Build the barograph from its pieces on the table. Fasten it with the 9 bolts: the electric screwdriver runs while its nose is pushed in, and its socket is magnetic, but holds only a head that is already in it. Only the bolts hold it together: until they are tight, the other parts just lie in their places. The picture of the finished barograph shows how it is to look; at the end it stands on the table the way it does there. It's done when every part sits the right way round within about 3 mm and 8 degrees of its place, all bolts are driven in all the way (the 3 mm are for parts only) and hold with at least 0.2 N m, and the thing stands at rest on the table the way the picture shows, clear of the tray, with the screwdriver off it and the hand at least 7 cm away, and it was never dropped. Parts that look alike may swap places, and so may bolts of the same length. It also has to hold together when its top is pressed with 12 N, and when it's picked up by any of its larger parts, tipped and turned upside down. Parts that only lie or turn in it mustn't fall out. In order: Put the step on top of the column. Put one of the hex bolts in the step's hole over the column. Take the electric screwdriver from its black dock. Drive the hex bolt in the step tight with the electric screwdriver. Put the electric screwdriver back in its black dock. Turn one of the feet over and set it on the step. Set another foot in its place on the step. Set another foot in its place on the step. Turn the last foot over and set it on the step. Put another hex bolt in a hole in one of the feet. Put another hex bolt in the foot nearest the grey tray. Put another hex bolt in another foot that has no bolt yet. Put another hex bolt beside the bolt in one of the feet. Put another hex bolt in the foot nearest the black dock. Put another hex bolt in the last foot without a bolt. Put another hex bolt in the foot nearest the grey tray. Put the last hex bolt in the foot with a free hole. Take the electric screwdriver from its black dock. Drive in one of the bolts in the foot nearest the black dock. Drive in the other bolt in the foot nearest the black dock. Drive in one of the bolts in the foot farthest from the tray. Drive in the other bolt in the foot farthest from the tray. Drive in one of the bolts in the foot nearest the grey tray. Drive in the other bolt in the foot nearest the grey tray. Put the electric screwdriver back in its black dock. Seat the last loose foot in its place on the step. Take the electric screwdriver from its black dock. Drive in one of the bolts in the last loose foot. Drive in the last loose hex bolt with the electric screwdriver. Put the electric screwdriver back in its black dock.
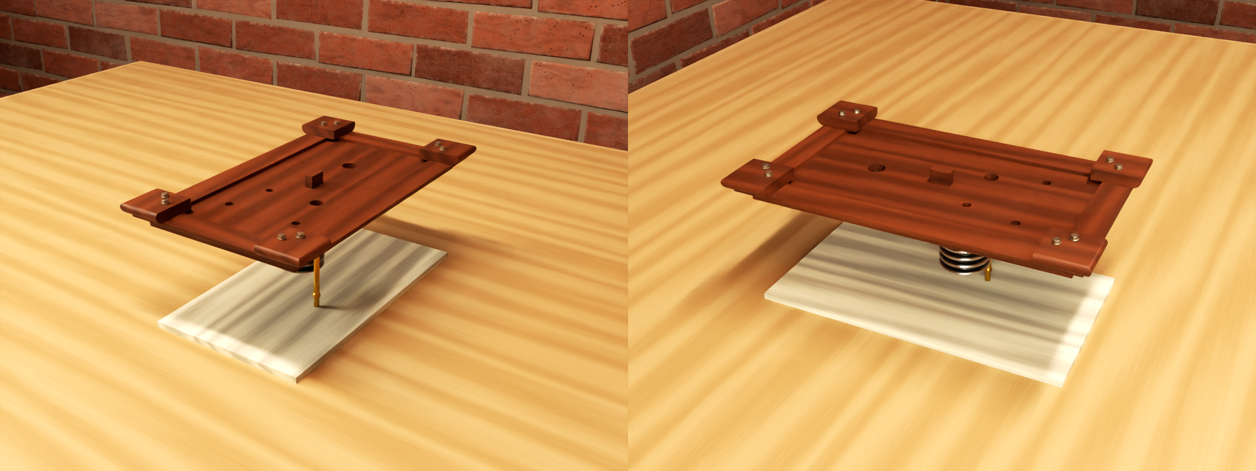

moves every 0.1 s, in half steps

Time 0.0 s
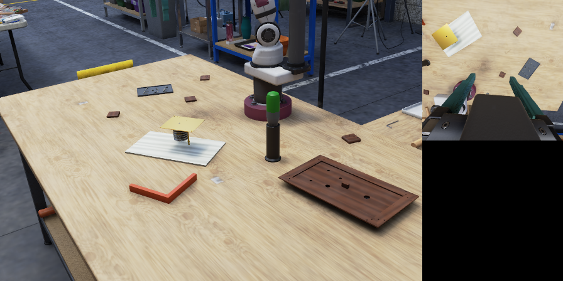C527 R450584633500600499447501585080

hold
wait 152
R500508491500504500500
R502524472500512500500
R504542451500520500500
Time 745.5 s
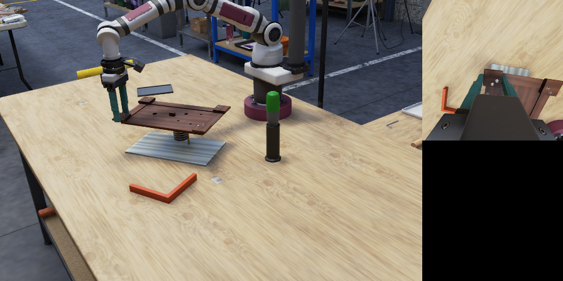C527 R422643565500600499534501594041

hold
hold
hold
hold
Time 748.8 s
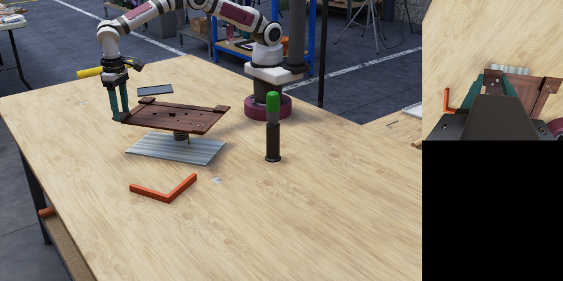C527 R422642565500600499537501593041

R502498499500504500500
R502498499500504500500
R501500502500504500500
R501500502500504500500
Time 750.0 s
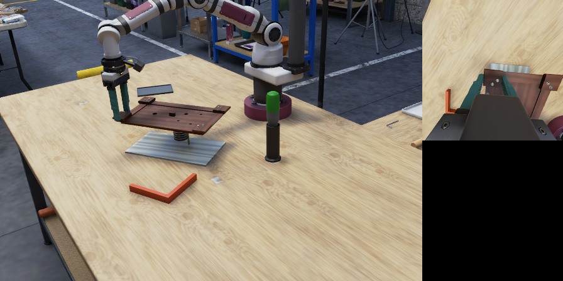C527 R422642565500600499541501591041

hold
hold
hold
hold
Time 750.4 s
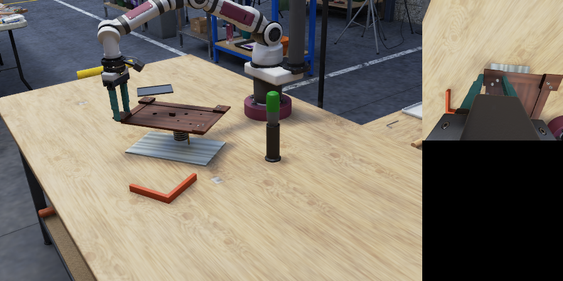C527 R422642565500600499541501591041

hold
hold
hold
hold
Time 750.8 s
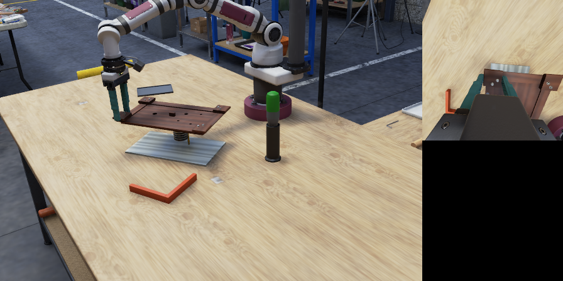C527 R422642565500600499541501591041

hold
hold
hold
hold
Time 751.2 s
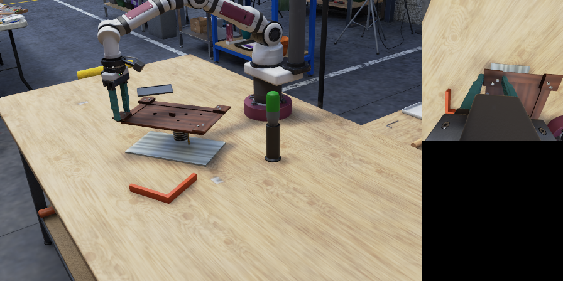C527 R422642565500600499541501591041

hold
hold
hold
hold
hold
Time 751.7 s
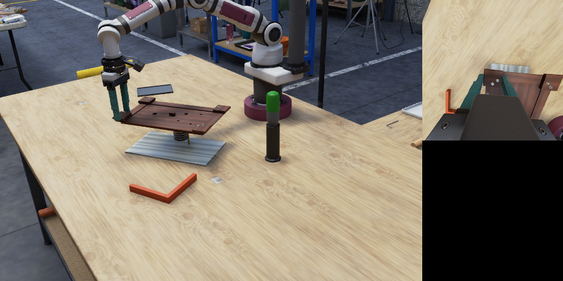C527 R422642565500600499541501591041

hold
hold
hold
hold
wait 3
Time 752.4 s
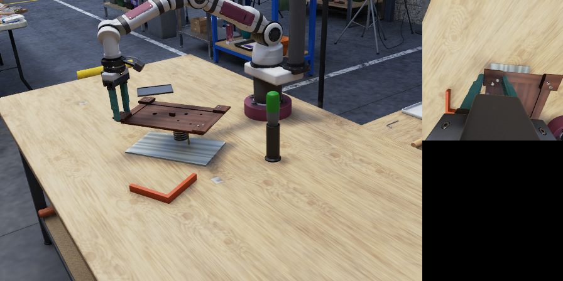C527 R422642565500600499541501591041

hold
hold
hold
hold
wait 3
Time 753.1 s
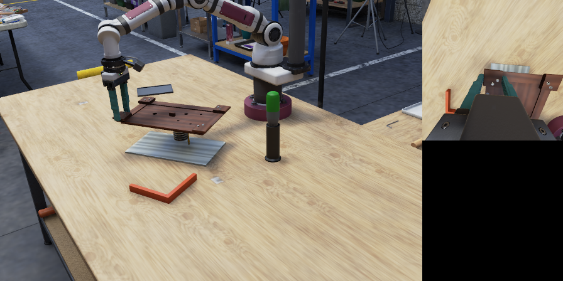C527 R422642565500600499541501591041

hold
hold
hold
hold
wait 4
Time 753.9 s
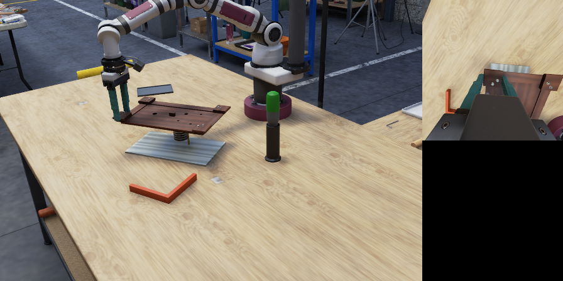C527 R422642565500600499541501591041

hold
hold
hold
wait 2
R499502498
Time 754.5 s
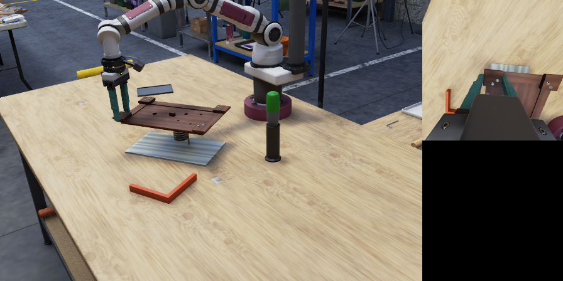C527 R422642565500600499541501591041

R499504498
R499504498
R500504500
R500504500
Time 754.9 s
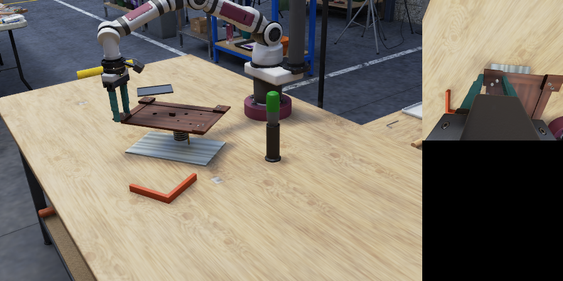C527 R422643565500600499541501591041

R500504500
hold
hold
hold
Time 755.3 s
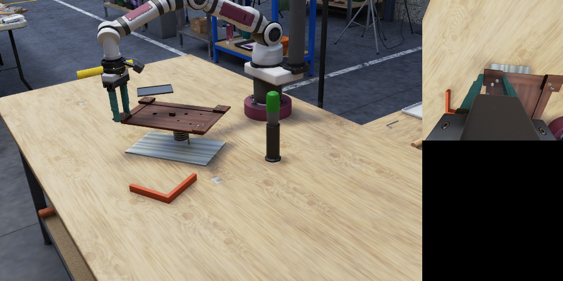C527 R422643565500600499541501591041

hold
hold
hold
hold
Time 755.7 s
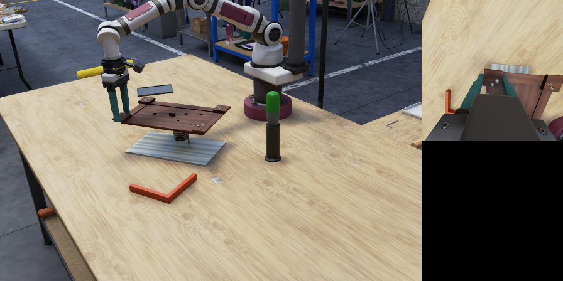C527 R422643565500600499541501591041

hold
hold
hold
hold
